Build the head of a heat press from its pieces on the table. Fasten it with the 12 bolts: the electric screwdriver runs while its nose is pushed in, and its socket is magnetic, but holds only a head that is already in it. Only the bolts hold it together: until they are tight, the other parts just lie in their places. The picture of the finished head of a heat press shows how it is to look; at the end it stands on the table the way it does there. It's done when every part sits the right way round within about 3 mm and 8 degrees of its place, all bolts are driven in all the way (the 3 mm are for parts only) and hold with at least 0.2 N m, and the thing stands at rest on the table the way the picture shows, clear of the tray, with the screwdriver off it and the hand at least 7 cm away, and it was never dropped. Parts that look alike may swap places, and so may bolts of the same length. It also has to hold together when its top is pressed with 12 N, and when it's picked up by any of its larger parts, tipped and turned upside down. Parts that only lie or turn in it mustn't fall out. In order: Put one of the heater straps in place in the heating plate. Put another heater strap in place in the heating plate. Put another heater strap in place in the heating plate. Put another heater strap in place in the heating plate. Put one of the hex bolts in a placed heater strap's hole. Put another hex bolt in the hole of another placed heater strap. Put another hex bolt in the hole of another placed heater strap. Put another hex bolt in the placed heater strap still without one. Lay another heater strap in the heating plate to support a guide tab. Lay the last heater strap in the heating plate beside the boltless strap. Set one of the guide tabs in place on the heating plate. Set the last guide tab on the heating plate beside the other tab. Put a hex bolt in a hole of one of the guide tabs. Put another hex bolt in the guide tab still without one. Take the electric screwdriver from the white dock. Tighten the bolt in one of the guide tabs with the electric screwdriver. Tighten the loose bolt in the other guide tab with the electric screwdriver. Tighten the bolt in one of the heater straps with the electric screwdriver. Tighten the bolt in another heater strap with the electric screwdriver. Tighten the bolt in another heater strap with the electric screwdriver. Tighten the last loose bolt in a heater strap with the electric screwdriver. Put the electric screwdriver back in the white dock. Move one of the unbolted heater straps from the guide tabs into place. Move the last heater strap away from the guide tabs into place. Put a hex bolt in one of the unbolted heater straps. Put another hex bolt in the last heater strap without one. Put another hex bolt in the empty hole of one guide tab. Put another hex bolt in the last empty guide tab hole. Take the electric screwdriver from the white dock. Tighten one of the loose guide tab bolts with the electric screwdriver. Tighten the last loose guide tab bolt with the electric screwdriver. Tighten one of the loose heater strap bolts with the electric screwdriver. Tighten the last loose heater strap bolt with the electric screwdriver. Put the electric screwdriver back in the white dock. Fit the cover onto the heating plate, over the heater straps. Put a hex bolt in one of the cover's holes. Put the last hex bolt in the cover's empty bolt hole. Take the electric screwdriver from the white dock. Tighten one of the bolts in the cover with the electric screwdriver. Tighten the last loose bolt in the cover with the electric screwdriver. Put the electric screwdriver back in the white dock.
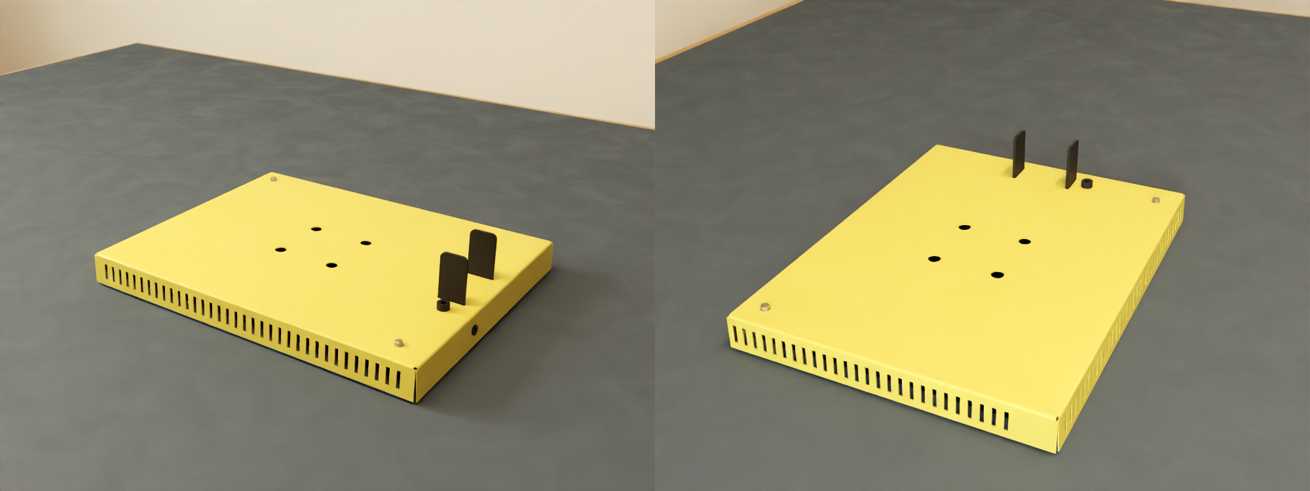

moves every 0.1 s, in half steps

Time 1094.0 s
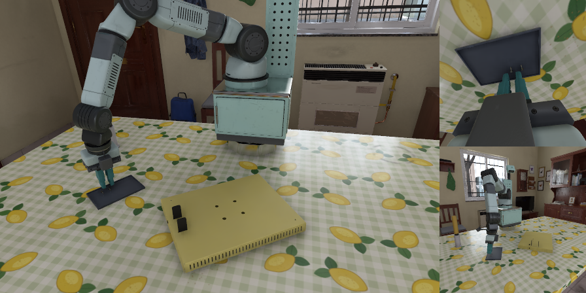C528 R410625438490599512423500436014e446501470

R499512503
R499512503500498500500
R498510501
R498508501
R498506501
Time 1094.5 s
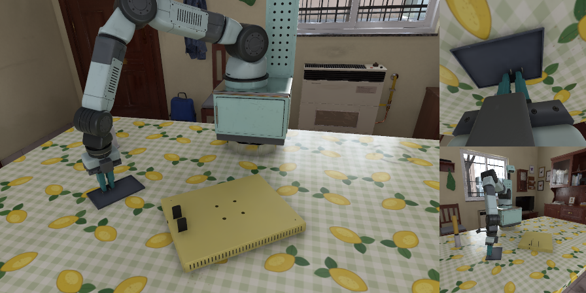C528 R410628438490599511423500436014e445504470

hold
R501502502500500500486
hold
hold
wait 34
R500498500
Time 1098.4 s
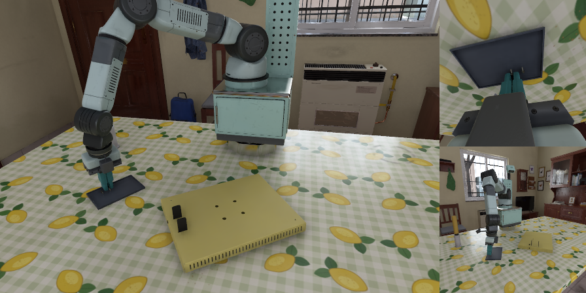C528 R410628438490599511424500436006e445503470

R500494500
R502488499
R507482490499496503500
R514476478497492503500
R530472458492486508500
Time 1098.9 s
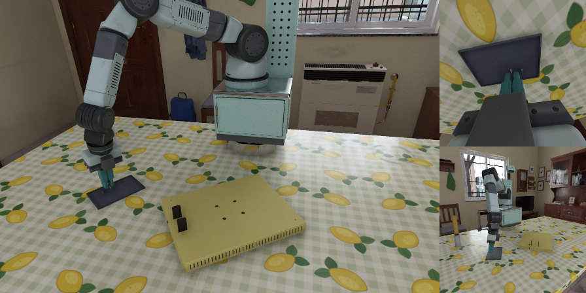C528 R412624436488599510426497433006e447500469

R545466439490480511500
R561462421487474515500
R570460410483470516500
R578462409481468517500
R577468418481470517500
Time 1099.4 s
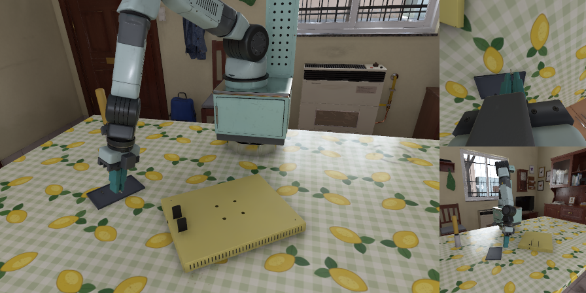C528 R427615417475597493444480420006e464488455

R572476431482474514500
R568480441485476511500
R563484450489478509500e649504417
R574486445488476507500
R589488439488472507500
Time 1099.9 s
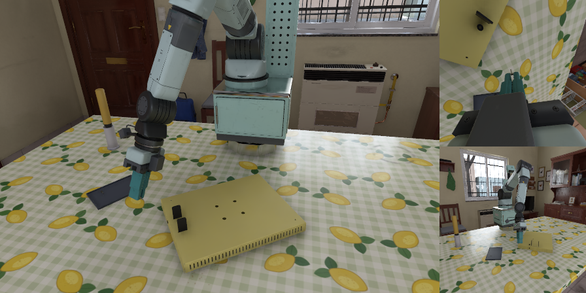C528 R447610400470592473467464413006e499485434

R595488438490470507500
R604492439495468504500
R605492447498470505500
R607492455500474511500
R606492462500476524500
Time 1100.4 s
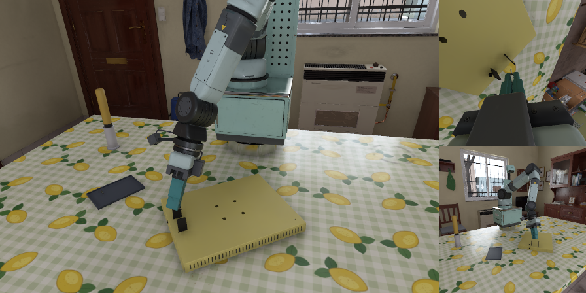C528 R473607386471588463493460409006e527487429

R602492468500478535500
R602492473498480545500
R597492477497482552500
R600492480497484554500
R606492482499484553500
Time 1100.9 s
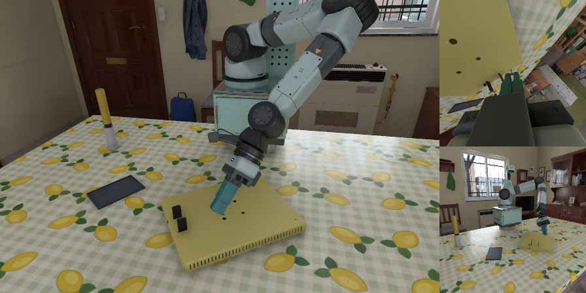C528 R499605380445571456524463410006e578508439

R607496490503486551500
R605498495506488552500
R607504501504488553500
R603508505503488551500
R602514512500488550500
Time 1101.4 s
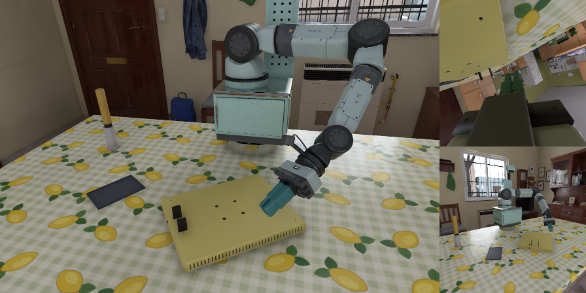C528 R526606380424542450547483414006e604531464

R598516518498490549500
R591520519496490545500
R582524516496492541500
R558524512498494529500
R536524508497496519500
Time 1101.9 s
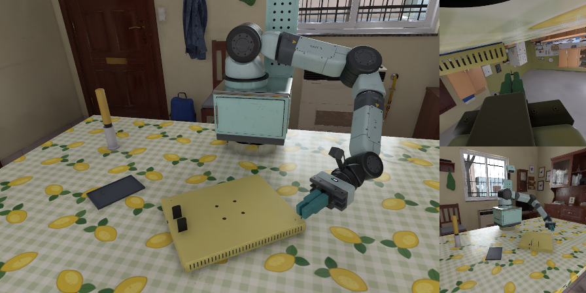C528 R546611384418513444557499418006e608551478

R517522503498498510500
R505520502
R500512500
R499508498
hold
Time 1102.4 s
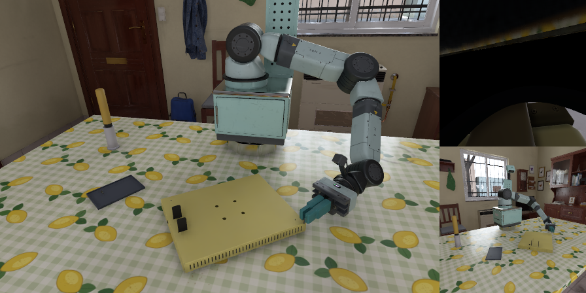C528 R547615384418510443557500418006e607556479

hold
hold
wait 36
R496500506
R492502512
R488502518
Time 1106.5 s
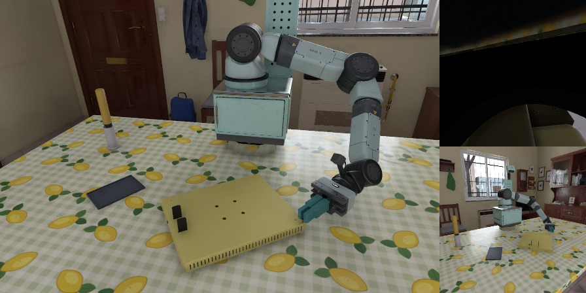C528 R546615385418510443557500418006e608556479

R487502521
R487502521
R489502516
R493504510
R495504504
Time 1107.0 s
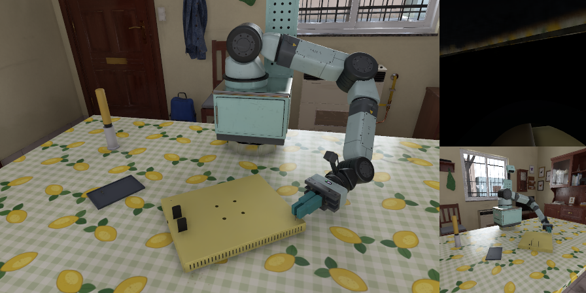C528 R544616389418511443557500418006e609557483

hold
hold
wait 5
R500502500
hold
R500502500
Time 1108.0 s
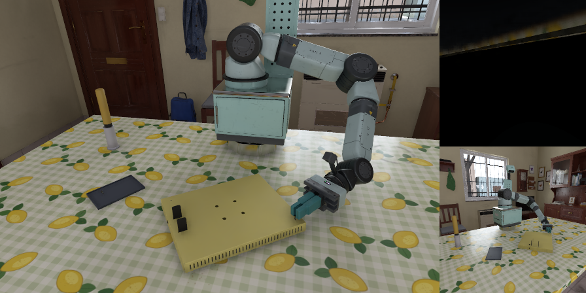C528 R543616389418510443557500418006e608557483

hold
R500502500
hold
R500502500
R500504500
R500506500
R500500500
hold
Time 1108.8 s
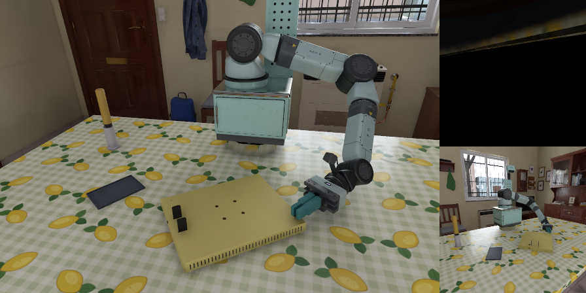C528 R543616389418510443557500418006e608558483

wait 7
R500498500
hold
hold
hold
R500502500
R500504500
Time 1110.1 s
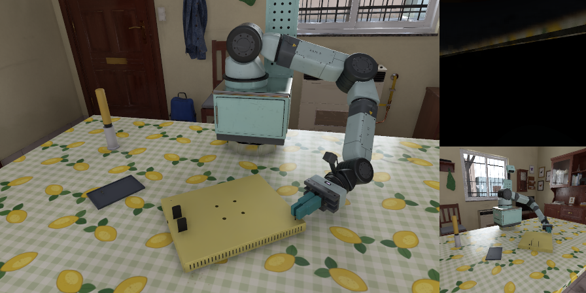C528 R543616389418510443557500418006e608558483

R500504500
R500504500
hold
hold
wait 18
R500502500
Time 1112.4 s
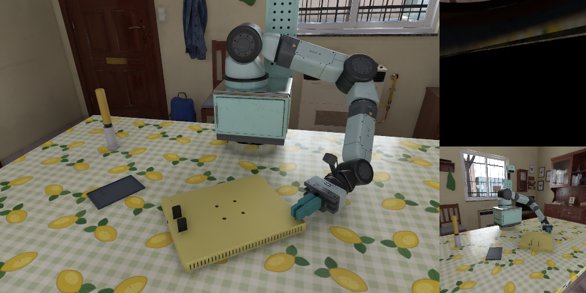C528 R543617389418510443557500418006e608558482

hold
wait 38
R503500501
R503502501
hold
R503504501
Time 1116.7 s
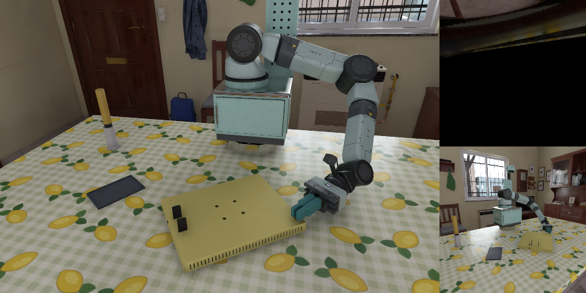C528 R544617389418510443557500418006e608558482

hold
R501502502
hold
R500500500502500499500
hold
